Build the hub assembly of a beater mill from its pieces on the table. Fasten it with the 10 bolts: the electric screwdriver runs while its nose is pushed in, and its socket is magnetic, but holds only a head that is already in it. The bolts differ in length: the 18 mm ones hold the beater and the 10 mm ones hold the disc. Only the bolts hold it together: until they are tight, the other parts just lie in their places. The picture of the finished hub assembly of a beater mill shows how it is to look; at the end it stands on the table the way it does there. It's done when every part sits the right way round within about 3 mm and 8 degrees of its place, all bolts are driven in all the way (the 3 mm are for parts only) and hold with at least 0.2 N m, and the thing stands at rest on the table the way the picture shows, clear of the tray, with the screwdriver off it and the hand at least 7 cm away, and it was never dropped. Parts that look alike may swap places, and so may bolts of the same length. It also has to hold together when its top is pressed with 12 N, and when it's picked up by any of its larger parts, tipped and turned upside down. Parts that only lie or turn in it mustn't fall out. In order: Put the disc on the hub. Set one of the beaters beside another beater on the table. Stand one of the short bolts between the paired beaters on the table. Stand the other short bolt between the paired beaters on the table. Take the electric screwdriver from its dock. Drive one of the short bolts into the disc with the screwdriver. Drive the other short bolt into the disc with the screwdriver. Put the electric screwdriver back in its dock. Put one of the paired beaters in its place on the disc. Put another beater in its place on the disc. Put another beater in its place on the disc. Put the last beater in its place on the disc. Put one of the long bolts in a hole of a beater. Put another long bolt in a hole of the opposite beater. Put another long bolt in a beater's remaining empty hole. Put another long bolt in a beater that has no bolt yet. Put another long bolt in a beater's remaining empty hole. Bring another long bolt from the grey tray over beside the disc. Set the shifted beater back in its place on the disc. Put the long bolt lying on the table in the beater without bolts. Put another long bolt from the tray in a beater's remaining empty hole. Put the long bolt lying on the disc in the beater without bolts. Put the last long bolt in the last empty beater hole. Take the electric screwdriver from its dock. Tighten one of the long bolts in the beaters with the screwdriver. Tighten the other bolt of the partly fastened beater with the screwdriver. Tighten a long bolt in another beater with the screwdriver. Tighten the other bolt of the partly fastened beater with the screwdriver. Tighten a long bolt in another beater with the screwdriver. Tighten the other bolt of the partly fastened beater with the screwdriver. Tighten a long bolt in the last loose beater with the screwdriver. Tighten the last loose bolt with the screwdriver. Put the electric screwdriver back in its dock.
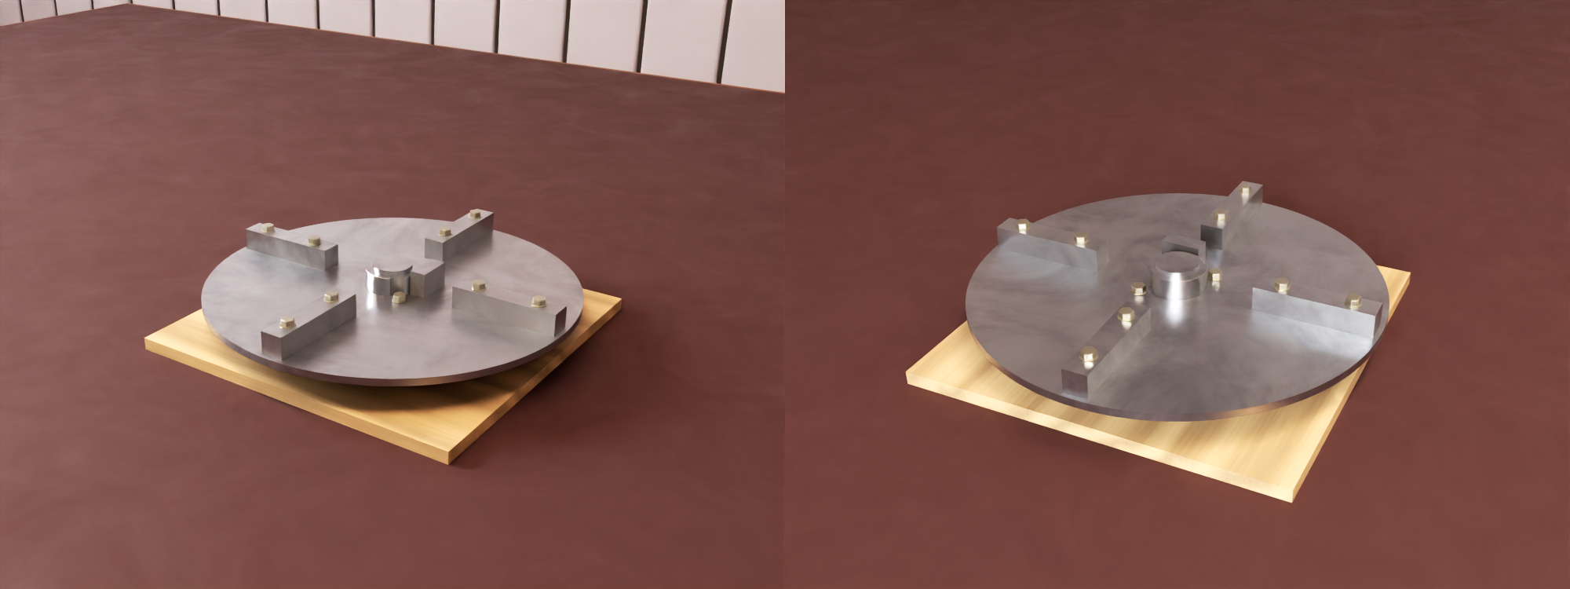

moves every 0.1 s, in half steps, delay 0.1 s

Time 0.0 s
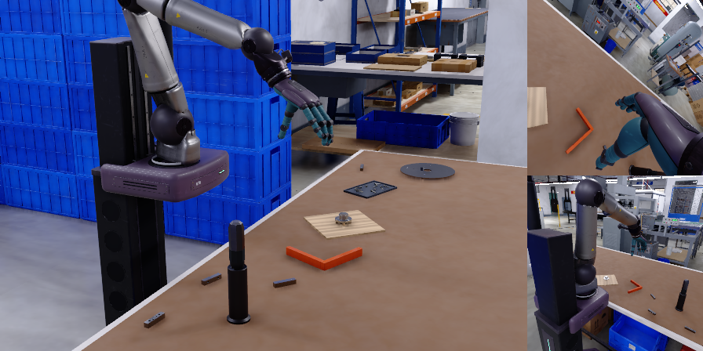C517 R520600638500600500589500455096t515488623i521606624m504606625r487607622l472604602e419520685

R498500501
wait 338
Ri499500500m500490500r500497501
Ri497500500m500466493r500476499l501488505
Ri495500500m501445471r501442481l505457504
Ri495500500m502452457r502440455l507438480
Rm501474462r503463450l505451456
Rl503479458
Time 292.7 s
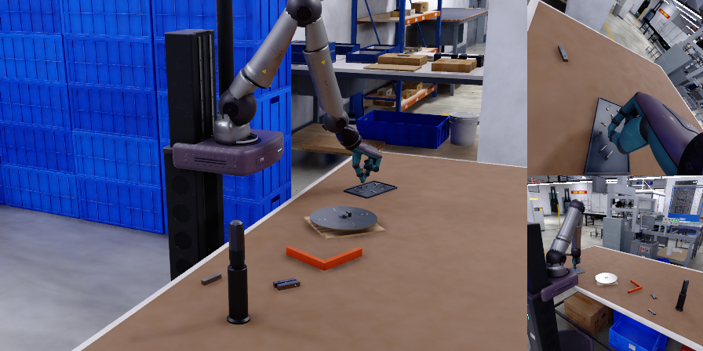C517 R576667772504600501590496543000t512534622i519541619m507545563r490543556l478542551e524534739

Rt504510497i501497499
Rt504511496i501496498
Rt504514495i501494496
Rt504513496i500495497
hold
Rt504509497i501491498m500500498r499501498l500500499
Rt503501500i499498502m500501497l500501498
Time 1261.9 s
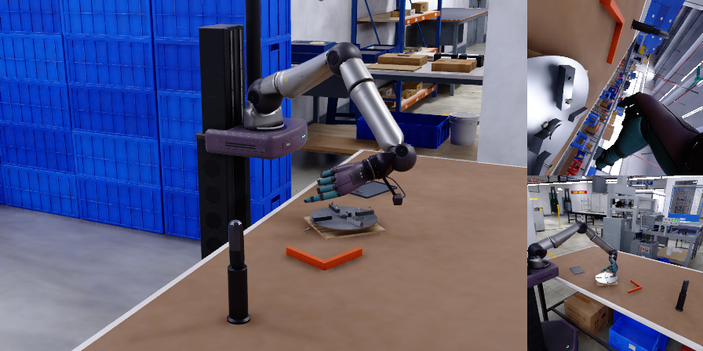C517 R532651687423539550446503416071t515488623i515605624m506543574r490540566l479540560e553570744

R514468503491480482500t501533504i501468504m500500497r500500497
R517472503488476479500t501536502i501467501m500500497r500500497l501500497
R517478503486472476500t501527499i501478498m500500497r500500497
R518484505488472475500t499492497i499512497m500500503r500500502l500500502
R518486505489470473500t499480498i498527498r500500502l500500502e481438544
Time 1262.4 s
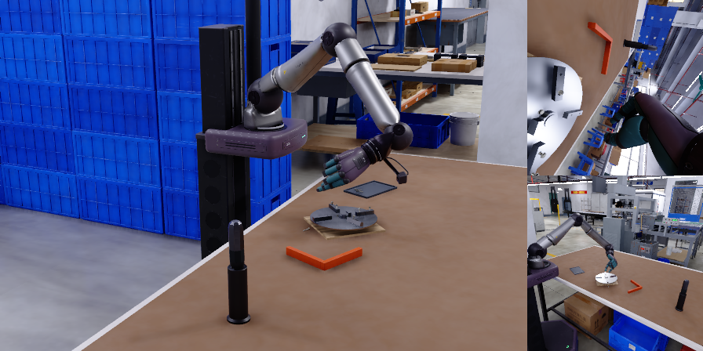C517 R536646687423554533462503408008t516528626i517561628m506543570r490540562l479540557e550557752

R519488504491472472500t499472498i499531497
R517490503491472472500t500508499i500493498r500500502l500500501
R519492504493472471500t500504499i500495499
R519494504493470471500t500496499i500504499
R519494504494470470500
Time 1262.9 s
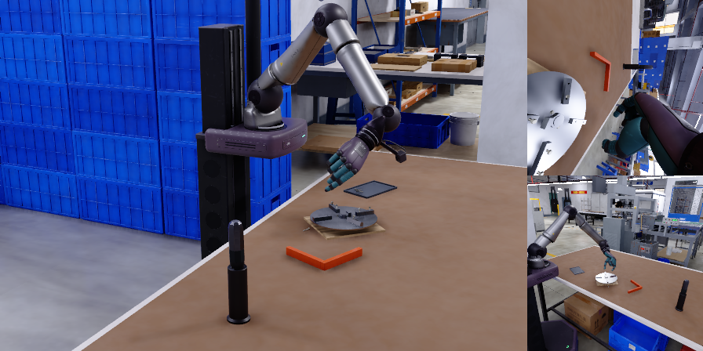C517 R540644687431571513484502401032t515514625i515579626m506543574r490540566l479539559e545544760

R517496503496470469500t500493500i500507500
R516498502499470469500
R514500500500470468500t500505500i500496500
R516502499502470470500t501515500i501486500m500500498r500501498l500500498
R514502500502470470500t501526498i502475498m500500497r500500497
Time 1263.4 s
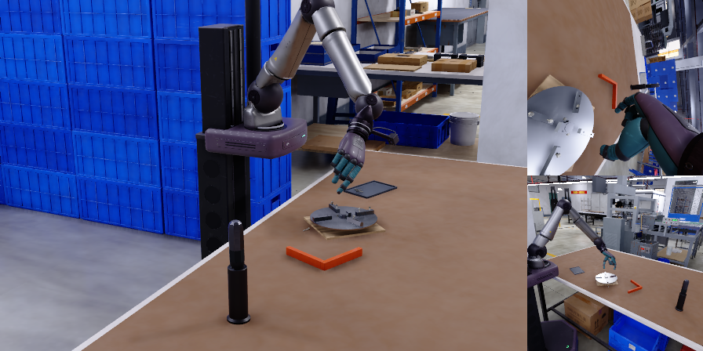C517 R545645686448585497508502400043t515507624i515587626m506543574r490540566l479539559e536535766

R514502500503470469500t503539491i504463491m500500497r500500497l500500497
R514504500506470469500t499491500i499509500m500500502r500500502l500500501
R516506499506470469500m500500502r500500502
R516508499509472470500m500500502
R514508500510472472500m500500501r500500501l500500501
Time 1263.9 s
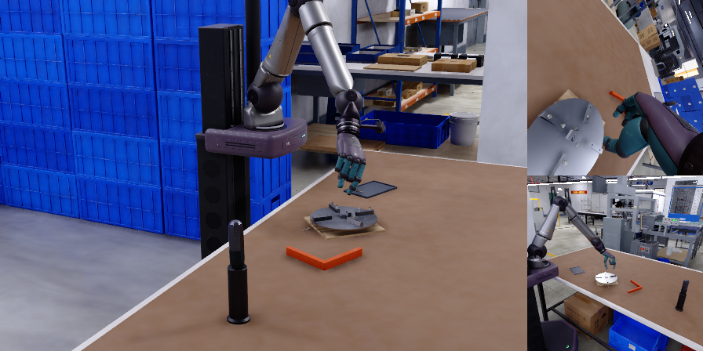C517 R550646686470595491531501405032t515515624i515581626m506543573r490540565l479539559e527530768

R513510498511472473500
R513512498511472473500
R513516498512472475500
R511518498512476475500
R509520496510480479500
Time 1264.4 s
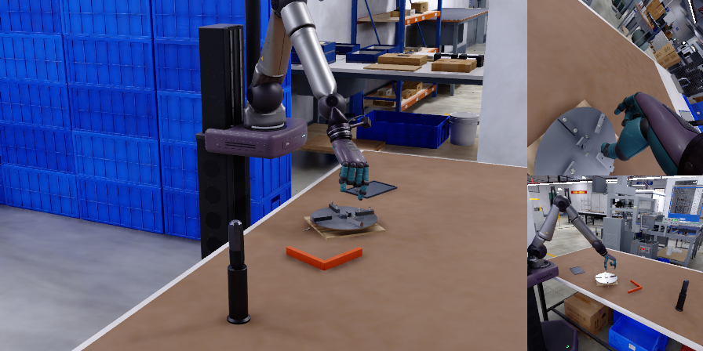C517 R554650686490599496551501414039t515509624i515584625m506543574r490540566l479539559e515530760

R508520497507486486500
R507520500504490492500
R504516502
R501510502501498497500
hold
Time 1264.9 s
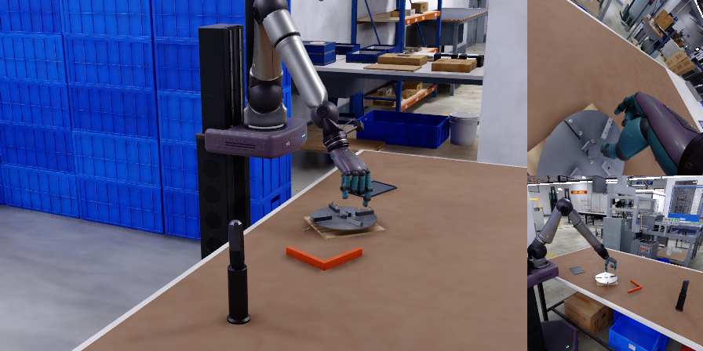C517 R556654685499600500559500419039t515509624i515584625m506543574r490540566l479539559e502535749

hold
hold
R499498503
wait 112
Rt500504500i500497500
R497502499t501509500i501492500m500500499r500500499
R498508497t502523497i502478497m500500497r500500497l500500498
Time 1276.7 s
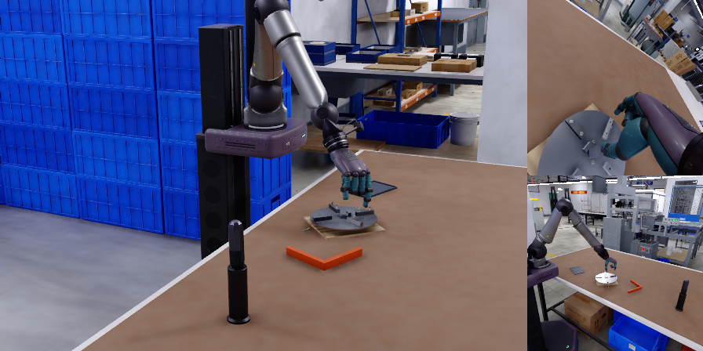C517 R556654685500600500559500419037t515511624i515583625m506543574r490540566l479539559e502535749

R497516495t502534492i503468492
R498520494t503539486i504463486m500500497r500500497l501500497
R498524494t502527489i503475489m500500497r500500497
R498526494t503522490i503480490m500500497r500500497l501501498
R497526495t503522490i501479490m500500497r500500497l500500498
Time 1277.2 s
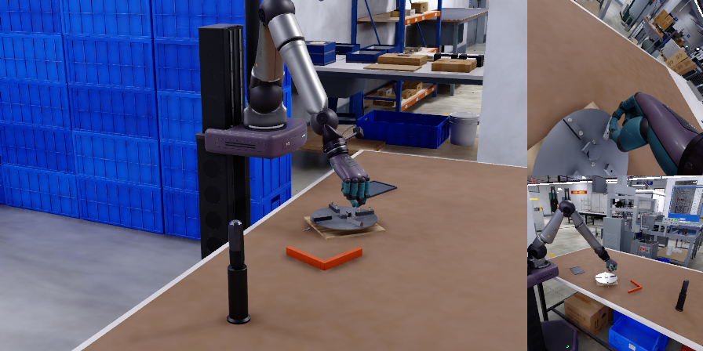C517 R556659684500600500559500419000t516543618i520552619m506543570r490540562l479540556e506536748

R495522496t504524488i502477488m500500497r500500497l500500498
R495516496t504526486i504475486m500500497l500500498
R496512498t505525487i504476486m500500497r500501497l500500498
R496508501t501488505i498510504m500500505r500500505l500499504
Ri498510504
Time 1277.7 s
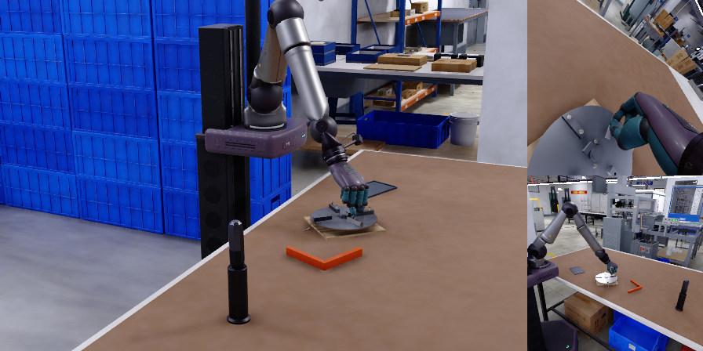C517 R556663683500600500559500419000t514544620i518552622m506543565r491541558l479540553e512539746

R497506502
Rt500491502m500500502l500500502
Rt500497500m500500502r500500502l500500502
R498498501t500499500m500500502
Rm500500502r500500502
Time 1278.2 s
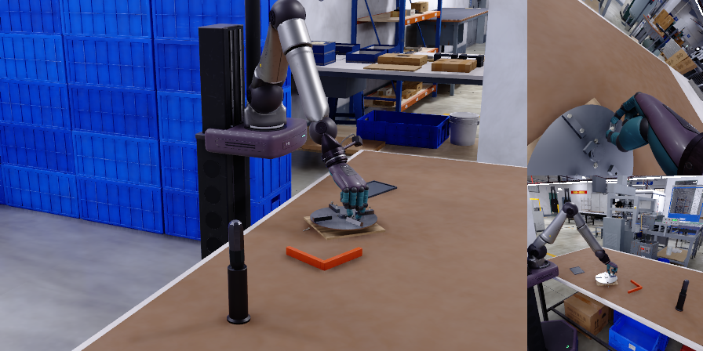C517 R555664683500600500559500419005t515532624i516561625m506543572r491540565l479539559e513539746

Rm500500502
Rt500501500i499500500
hold
hold
hold
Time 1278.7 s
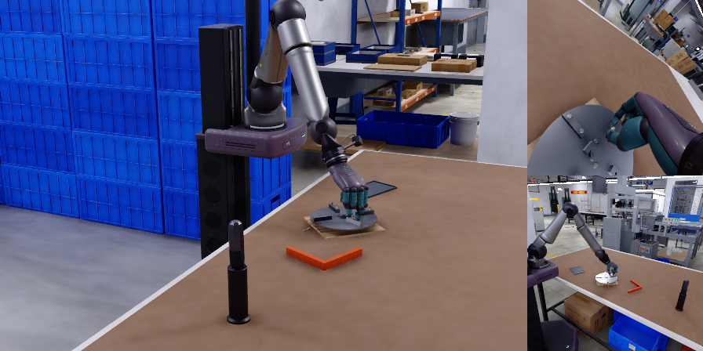C517 R555664683500600500559500419005t515532624i515561625m506543574r490540566l479539559e513539746

hold
hold
Rt500504500i501495500
R498498501
R496498501t499500500i501495500
Rt500498500i501495500
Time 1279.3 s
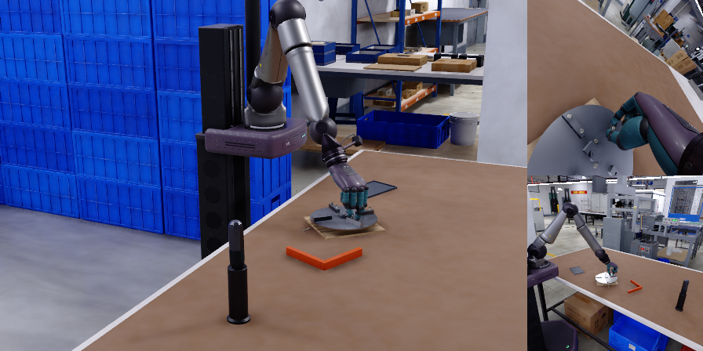C517 R555664683500600500559500419001t515535624i516558626m506543574r490540566l479539559e513539746

Ri500495500
R498498501i500495500
Rt500505499i500496498m500500499r500500499
Rt501507499i501496498m500500497r500500497l500501498
Rt500506499l500500497
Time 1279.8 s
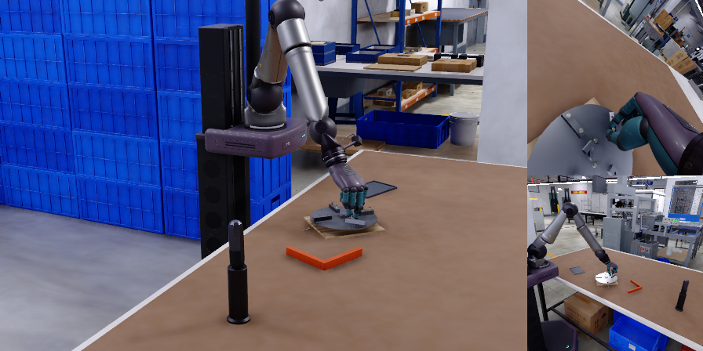C517 R555664682500600500559500419000t515534624i517551625m506543574r490540566l479539559e513539746

Rm500500497r500500497
Ri500499500m500500497l500501498
Rr499501498
Rl500501499
Rt500502499m500501499l500500499
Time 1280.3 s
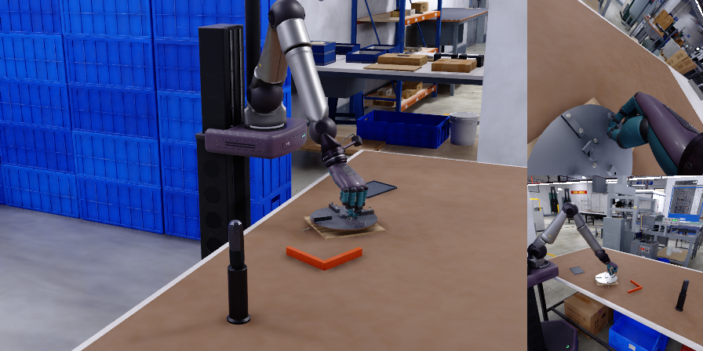C517 R555664682500600500559500419000t515538624i517551625m506543569r490541562l479540556e513539746

hold
Rm500500499
Rt500502500
hold
hold
Ri500498499
Rt500503499r500500499
R499496503
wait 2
R497496502
hold
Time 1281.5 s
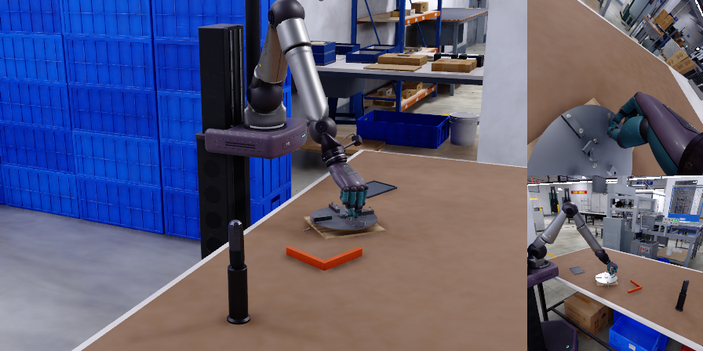C517 R555663683500600500559500419000t515539624i517551625m506544568r490541560l478540555e513539746

R498494501
hold
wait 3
R499498503
hold
hold
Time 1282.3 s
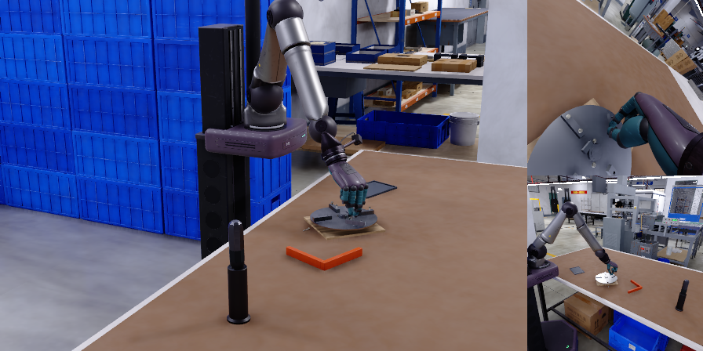C517 R555663683500600500559500419000t515539624i517551625m506544568r490541560l478540555e512538746

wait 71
R498496501
R498492501t500501500i500499500m500500502r500500502l500500501
R499484503t500495501i499508501m500500505l500500502
R501478504t500492501i498512501m500500506
R502474506t500494500i499510500r500500502l500500502
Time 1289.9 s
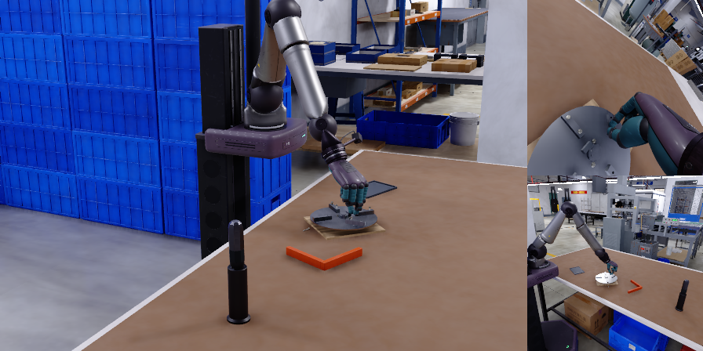C517 R555661683500600500559500419000t515536624i516554625m506543571r490541562l478540556e510538746

R503472508t500486500i499516500r500500502
R504474509t500495500i499506500r500500502l500500502
R504476509t500486500i499514500r500500502
R504480509t500495500i500505500
R500484507t500485500i500515500l501499501
